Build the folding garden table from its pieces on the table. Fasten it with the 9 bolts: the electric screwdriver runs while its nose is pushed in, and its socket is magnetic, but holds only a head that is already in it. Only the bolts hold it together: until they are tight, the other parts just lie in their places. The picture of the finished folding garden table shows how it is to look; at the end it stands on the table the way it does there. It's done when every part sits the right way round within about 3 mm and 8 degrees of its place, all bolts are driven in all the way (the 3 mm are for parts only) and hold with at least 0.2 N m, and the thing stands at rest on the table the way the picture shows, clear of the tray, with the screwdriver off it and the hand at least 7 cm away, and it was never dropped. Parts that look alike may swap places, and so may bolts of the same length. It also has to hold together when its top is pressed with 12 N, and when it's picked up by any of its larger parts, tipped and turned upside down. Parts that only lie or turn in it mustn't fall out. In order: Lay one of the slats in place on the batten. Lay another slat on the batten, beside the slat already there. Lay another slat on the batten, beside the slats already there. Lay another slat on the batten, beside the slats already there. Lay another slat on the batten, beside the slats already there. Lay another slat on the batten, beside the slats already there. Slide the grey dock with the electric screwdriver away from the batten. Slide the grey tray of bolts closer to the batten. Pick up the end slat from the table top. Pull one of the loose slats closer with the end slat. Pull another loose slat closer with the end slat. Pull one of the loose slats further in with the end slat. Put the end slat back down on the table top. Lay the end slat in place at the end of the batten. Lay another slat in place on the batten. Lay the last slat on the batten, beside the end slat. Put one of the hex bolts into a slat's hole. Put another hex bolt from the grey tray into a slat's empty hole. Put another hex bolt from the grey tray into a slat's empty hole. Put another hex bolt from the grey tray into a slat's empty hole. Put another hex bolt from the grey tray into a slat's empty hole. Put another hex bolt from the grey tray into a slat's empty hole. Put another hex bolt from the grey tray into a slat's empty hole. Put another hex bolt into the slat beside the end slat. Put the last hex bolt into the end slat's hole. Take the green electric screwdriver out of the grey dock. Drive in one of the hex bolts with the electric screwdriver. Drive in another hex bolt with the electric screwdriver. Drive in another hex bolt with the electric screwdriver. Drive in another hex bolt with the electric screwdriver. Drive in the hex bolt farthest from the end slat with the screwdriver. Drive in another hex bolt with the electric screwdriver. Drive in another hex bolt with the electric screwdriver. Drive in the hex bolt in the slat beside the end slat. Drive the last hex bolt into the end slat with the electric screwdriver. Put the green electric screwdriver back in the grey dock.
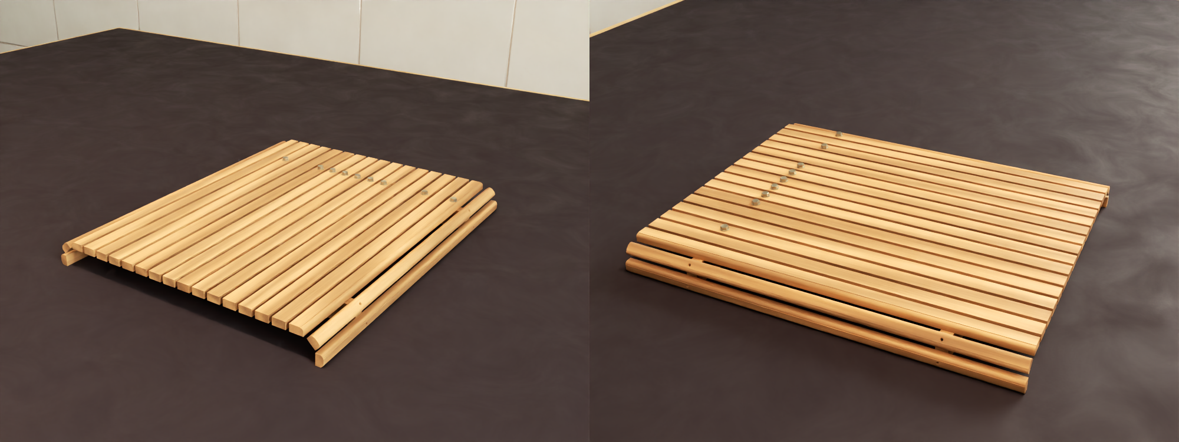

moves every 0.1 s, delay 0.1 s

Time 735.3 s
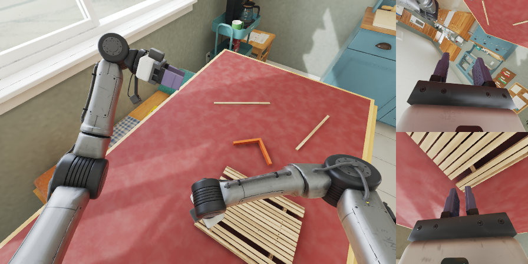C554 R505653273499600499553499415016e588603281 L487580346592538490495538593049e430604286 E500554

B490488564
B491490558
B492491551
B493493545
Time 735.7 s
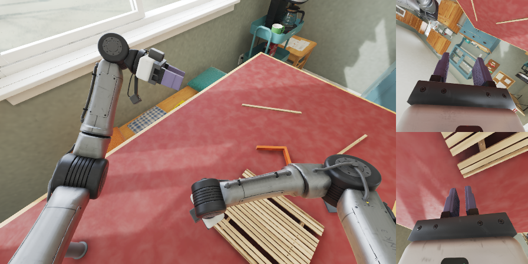C554 R503649278499600499552499415016e586598286 L485576351592538489496538593049e427600291 E500554

B494494539
B495496532
B496497525
B497498517
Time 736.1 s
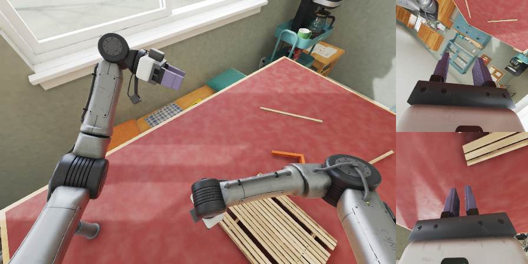C555 R505651274499600499552499415016e587600284 L487578347592538489495538593049e429602285 E500554

B498499510
hold
hold
hold
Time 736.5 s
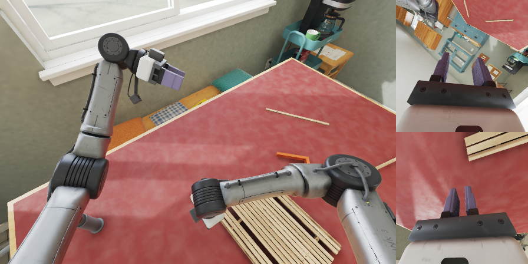C554 R507650278499600499551499414016e589600286 L491578351591538487497538593049e431602290 E500554

hold
hold
hold
hold
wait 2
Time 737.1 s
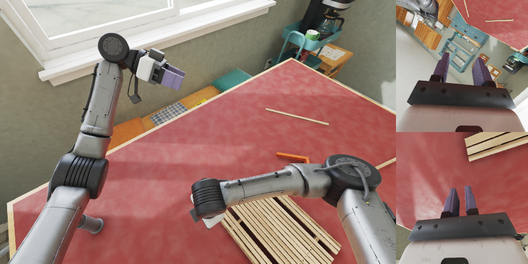C555 R507651274499600499551500414016e588600282 L490578348591538487497538593049e430602286 E500554

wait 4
E491500
E469500
E437500
E403500
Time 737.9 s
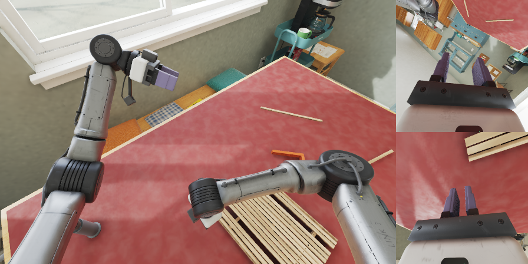C554 R504649278499600499553500415016e586599288 L486577351592538489495538593049e427600289 E497554

E375500
E357500
E352500
E361500
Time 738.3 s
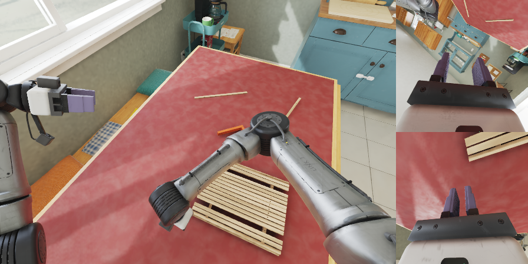C554 R482650277500600499586500449016e549599323 L432577334586538533453538580049e409601251 E467554

E382500
E414500
hold
hold
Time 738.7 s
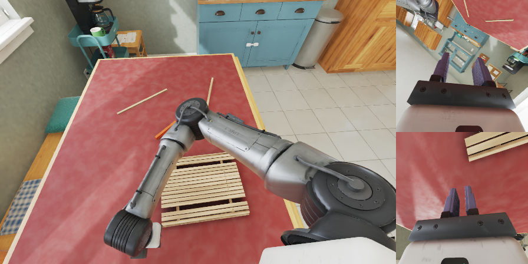C554 R465650261500600499600500500016e500600335 L393578284557538572419538545049e416602201 E439554

hold
hold
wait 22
R500500501500501500534
R502499507500504500500
